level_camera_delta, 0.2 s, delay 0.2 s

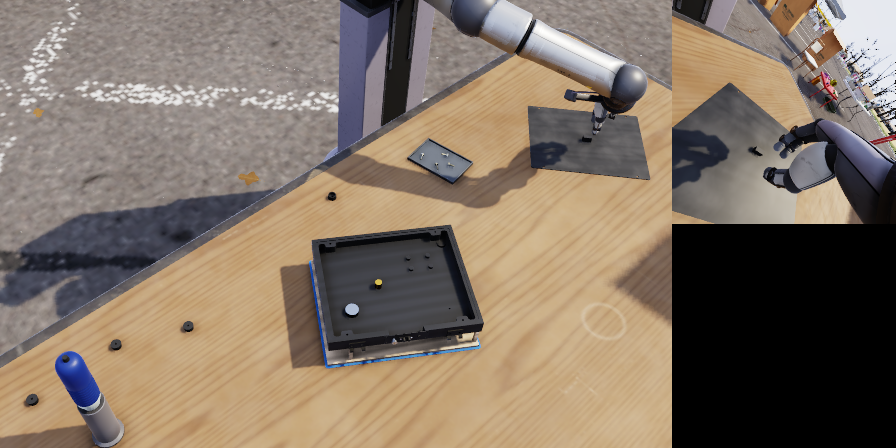R 545 951 1071, 0 100 0, 38 0 92, 22, tips 12 22 105, 20 57 105, 5 57 105, -8 34 55. Base. Camera 1788, 1 77 64, 100 -1 0

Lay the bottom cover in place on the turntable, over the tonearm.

R505539531500471500499t501500499i500500500m500500500r500500500 B500500500
